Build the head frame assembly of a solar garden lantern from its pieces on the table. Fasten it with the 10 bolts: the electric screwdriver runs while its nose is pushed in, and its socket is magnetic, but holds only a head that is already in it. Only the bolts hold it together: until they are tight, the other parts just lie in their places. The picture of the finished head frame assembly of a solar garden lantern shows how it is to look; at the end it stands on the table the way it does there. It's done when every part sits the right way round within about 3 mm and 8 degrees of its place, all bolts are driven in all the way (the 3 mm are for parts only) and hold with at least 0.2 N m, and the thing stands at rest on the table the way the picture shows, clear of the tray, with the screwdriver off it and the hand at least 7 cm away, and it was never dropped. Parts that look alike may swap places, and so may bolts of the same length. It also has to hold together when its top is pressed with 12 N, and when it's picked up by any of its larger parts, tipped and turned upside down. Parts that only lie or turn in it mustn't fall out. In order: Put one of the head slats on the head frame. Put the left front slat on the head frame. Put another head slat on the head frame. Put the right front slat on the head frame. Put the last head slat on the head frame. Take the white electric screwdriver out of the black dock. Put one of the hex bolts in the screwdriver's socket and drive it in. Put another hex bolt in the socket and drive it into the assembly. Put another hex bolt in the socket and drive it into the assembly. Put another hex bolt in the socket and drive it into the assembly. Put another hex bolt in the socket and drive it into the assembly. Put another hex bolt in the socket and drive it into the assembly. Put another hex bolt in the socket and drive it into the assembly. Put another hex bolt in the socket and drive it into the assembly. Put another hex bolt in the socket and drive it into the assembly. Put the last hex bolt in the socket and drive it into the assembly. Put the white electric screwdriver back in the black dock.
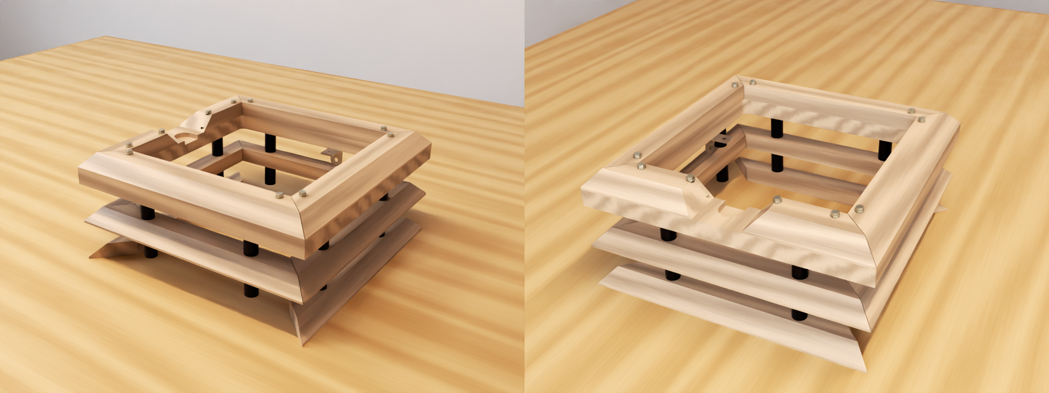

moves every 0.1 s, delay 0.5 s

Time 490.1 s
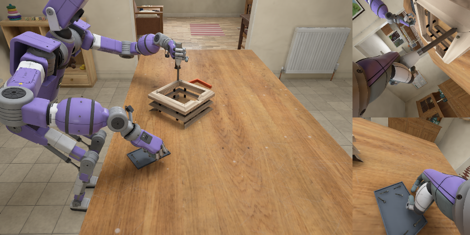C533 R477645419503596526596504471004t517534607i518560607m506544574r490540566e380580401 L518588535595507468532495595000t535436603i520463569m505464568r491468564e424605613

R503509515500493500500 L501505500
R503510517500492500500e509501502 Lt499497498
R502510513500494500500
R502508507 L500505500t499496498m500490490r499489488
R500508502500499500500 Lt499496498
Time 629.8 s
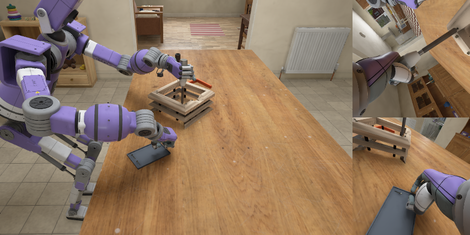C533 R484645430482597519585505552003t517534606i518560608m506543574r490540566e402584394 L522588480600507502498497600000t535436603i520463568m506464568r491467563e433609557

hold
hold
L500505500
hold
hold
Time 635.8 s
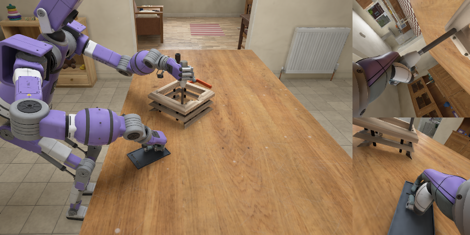C533 R475652434484597521588504547004t518534606i518562607m506544574r490540565e395584390 L522589480600507502498497600000t535436603i520463568m506464568r491467563e432610557

Ri499499501
hold
Ri499499501
Ri499499501
hold
R500501499i500499500
R501497498
R502490497i500498500 Lr500490488
R505481494i500499500e500491498
R507478489i500500499 Lm500491490
R508484485
R508494485
R506503489
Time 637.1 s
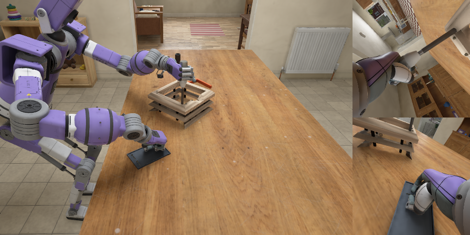C533 R475650433484597521588505547003t518534606i518560609m506544574r490540566e394584390 L522589480600507502498497600000t535436603i520463568m506464568r491467563e432610557

R505506493
Lr499490489
Li502492490
hold
hold
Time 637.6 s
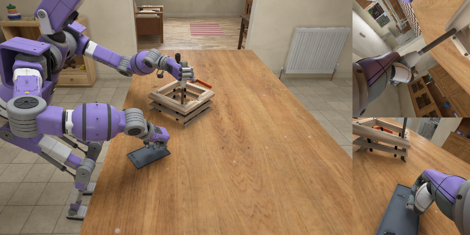C533 R478644427484597521588505547003t518534606i518560608m506544574r490540566e395582390 L522590480600507502498497600000t535436603i520463568m505464568r491467563e433610557

hold
hold
hold
hold
Li501492490
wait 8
R499502502500498500500
R496503507500495500500
R493506512500491500500
R490509516500487500500 Lm500490491
R490511515500488501500
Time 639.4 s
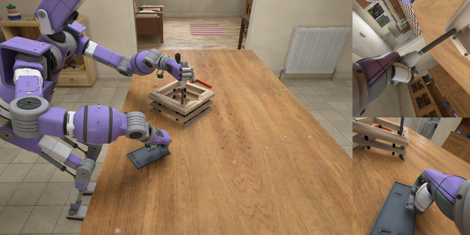C533 R479645426484597521588505548003t518534606i518560608m506544574r490540566e396582390 L522590480600507502498497600000t535436603i520463568m505464568r491467563e433610557

R494510509500493500500
R497509504500497500500
R499508501
R501506500
R501504500
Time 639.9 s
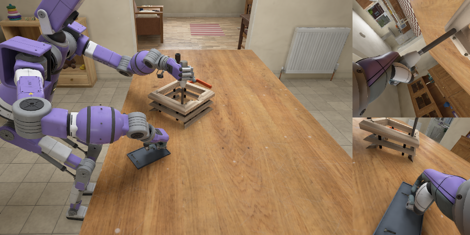C533 R475648432481597517579505561003t518534606i518560608m506544574r490540566e397584391 L522590480600507502498497600000t535436603i520463568m505464568r491467563e433610557

R500503500
hold
hold
hold
Ri500500501 Lm500491490
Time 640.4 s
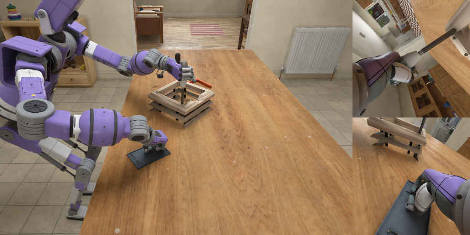C533 R474652433480597517577505563003t518534606i518560608m506544574r490540566e398585392 L522590480600507502498497600000t535436603i520463568m505464568r491467563e433610557

hold
hold
hold
hold
R500502500
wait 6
Rt500501500i500498500
Rt500504500i501495500
hold
Ri500495500
Rt500502500i500496500 Lm501490490
Ri500496500 Lr499490489
Rt499502500
Rt499503500
